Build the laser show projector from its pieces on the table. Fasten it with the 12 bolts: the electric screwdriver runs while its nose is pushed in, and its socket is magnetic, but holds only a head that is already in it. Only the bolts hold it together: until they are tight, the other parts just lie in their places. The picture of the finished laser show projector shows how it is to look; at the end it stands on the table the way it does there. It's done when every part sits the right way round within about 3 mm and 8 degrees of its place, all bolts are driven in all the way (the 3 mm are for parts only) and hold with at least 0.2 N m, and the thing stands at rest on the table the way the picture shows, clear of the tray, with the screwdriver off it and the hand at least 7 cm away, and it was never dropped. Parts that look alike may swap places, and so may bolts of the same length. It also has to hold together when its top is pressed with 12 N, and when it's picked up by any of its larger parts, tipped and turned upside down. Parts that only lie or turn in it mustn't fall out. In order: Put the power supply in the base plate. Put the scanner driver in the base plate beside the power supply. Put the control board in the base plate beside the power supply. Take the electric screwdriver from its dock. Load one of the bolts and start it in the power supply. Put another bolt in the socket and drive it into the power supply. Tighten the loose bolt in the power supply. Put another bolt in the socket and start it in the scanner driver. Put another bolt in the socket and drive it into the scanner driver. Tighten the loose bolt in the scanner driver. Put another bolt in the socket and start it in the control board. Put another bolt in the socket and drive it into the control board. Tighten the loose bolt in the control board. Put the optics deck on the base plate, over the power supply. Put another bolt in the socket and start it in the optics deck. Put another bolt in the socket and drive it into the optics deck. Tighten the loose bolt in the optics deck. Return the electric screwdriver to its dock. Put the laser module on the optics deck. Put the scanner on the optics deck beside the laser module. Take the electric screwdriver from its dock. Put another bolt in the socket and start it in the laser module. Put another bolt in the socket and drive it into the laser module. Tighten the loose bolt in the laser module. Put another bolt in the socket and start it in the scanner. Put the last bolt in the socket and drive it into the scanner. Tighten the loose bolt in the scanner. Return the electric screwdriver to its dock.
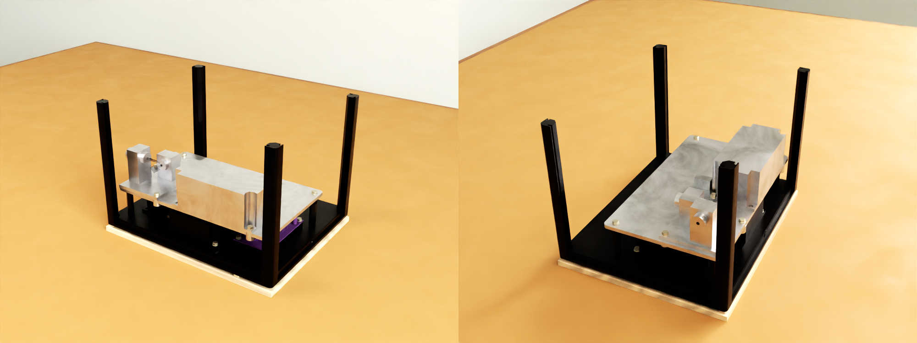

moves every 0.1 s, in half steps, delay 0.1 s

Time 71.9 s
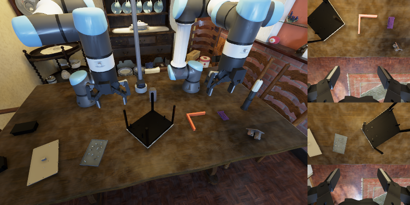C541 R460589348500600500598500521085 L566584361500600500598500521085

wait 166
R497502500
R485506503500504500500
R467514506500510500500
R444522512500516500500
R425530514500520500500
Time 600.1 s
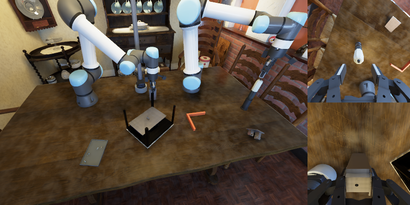C541 R497647455499600501515501401041 L662603433499600499426498433060

R500466500
R500486500
hold
hold
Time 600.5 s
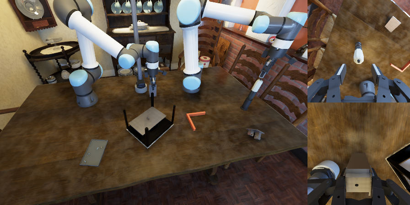C541 R497642455499600501515501401041 L662603433499600499426498433060

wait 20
R501496498 L500500500500500500506
R505492491504500501500 L490498497500504500500
R511488480507502503500 L475496490497508500500
R518480465515504507500 L450492483494512501500
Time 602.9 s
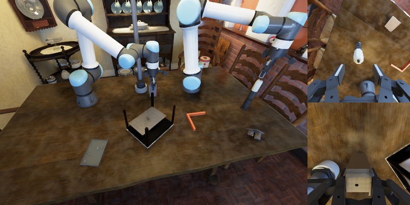C541 R497641454499600502515503401041 L660603432499600499424498435066

R524474450521504512500 L425490475492518501500
R532468438527506514500 L407486472490522502500
R534466435530508514500 L401486469489524504500
R535464434534508512500 L400484468487526503500
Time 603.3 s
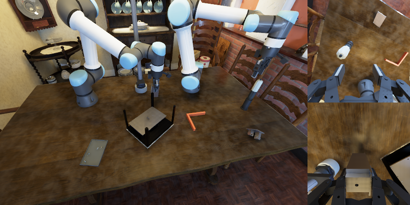C541 R503636443491598519510520403041 L644600427497600493416494446066

R535466434532508511500 L401484469487526503500
R535468431532510508500 L401484469490524502500
R535468434532512508500 L401486467489524504500
R534466435533514506500 L401486467489524504500
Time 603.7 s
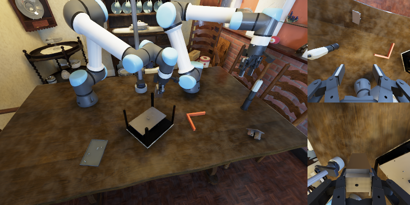C541 R510629429486590542501543410041 L622597420495599486408490463066

R535466434532516505500 L400486468489526504500
R537466432533516504500 L398484467489526504500
R536468436532516502500 L401484467489524504500
R536468436531518499500 L398482467487524503500
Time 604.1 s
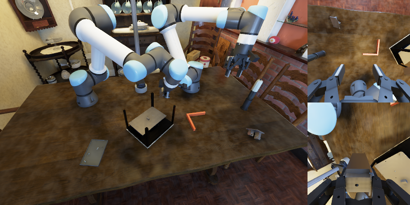C541 R518622415490577563490563423041 L600594413490597479403486482066

R535470441531520499500 L401484467487526503500
R534470438530522498500 L400484465488526506500
R534468435530522498500 L400486465488526506500
R534466438528522497500 L400484465487524503500
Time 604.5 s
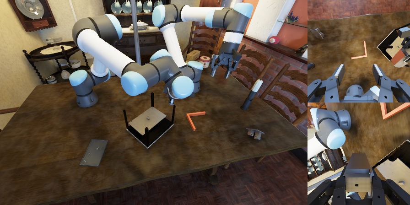C541 R526615401501561579480577440041 L579591406484595474401484502066

R534470438528522497500 L400484465487524503500
R532472441525522494500 L401486467489526504500
R528474446524522496500 L401488467489526504500
R524478458519518495500 L408496467489522504500
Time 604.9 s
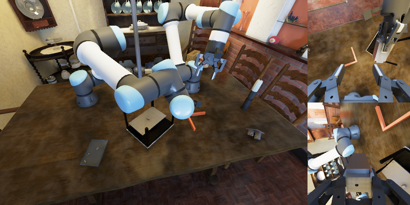C541 R533609388517546587474587459041 L557588399477593471404483522066

R517486473513512497500 L423508469490516502500
R508492486507506498500 L444524473493512502500
L466538478
L482538481
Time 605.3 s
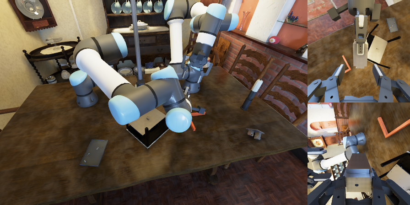C541 R536606383524539589473591468041 L543590393473591469407484533066

R500498500 L490528487
L498514493499500502500
L500506497
R500498500503500500500
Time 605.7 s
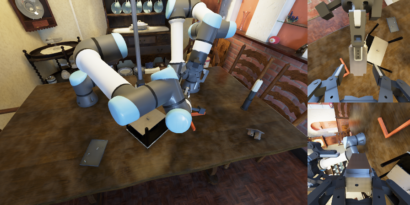C541 R536606383524539589473591468041 L541596391473591468407484533066

hold
hold
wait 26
L498502499
L497510497
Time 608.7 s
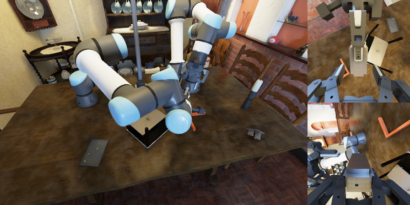C541 R536606383524538589473591468041 L541596391472591468407483533066

L495518493
L492528491
L490532490
L490534490
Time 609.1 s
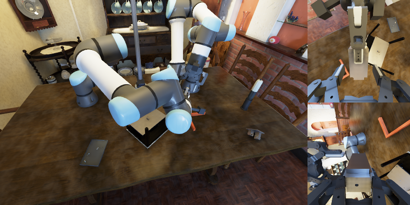C541 R536606383524538589473591468041 L539600390472591468407483533066

L492534488
L492532488
L492524491
L495516493
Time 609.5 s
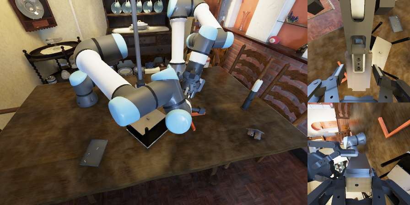C541 R536606383524538589473591468041 L537607387472591468407483533066

L497510497
hold
hold
hold
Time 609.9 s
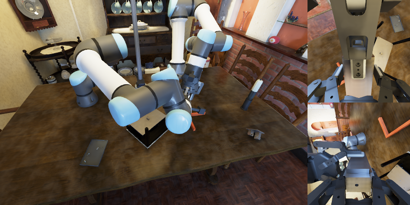C541 R536606383524538589473591468041 L537609386472591468407483533066

L500500500500500500460
L500500500500500500460
L500500500500500500460
R500498500 L500500500500498500490
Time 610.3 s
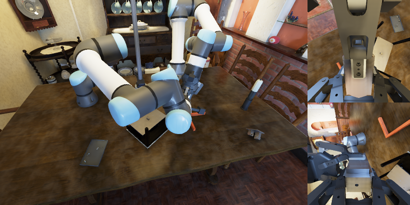C541 R536606383524538589472591468041 L537609386472591468407483533049

L500500500500500500490
L500500500500500500490
hold
hold
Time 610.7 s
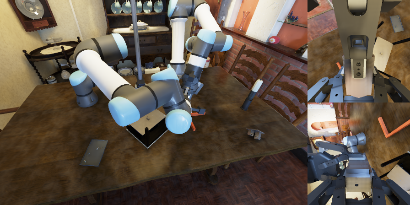C541 R536606383524538589473591468041 L537609386473591468407483533049

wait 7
R500500500500502500517
hold
R500500500500500500500
hold
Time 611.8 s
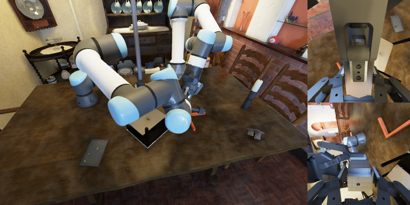C541 R536606383524538589472591468059 L537610386473591468407483533049

R498498499
R496494489
R493488474
R489482460
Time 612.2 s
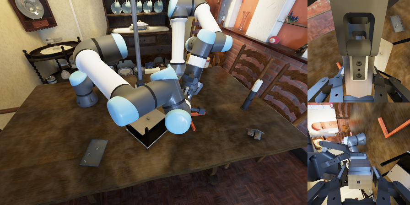C541 R535605380524539589473591468059 L537610386473591468407483533049

R488478452
R486478450
R486480453 L501496498
R489484460 L501492498
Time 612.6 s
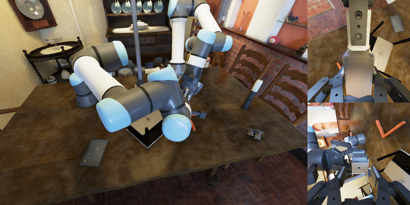C541 R532600370525539589472591468059 L537609386473591468407484533049

R493490474 L500486500
R496496489 L500482500
L502478501
hold
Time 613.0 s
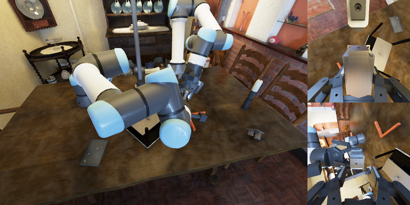C541 R531598366524539589472591468059 L537606386473591468407483533049

R500500500
hold
hold
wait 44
R498496493 L497498500498504499500
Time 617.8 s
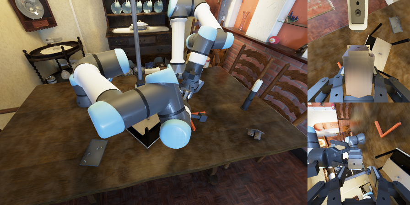C541 R531599366524538589472591468059 L537606386473591468407483533049

R497494485 L493500502498510499500
R490492477 L487504503497518495500
R480490474 L485506503496526492500
R462488474 L480510502496530489500
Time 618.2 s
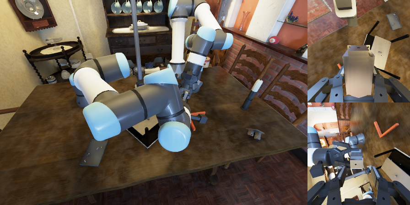C541 R529597362525539589472591468059 L534607387472591470412488545049

R443494482 L479510504494534488500
R424494483 L479510504494534488500
R409496479 L478510502494534488500
R405498475 L478512502496534489500
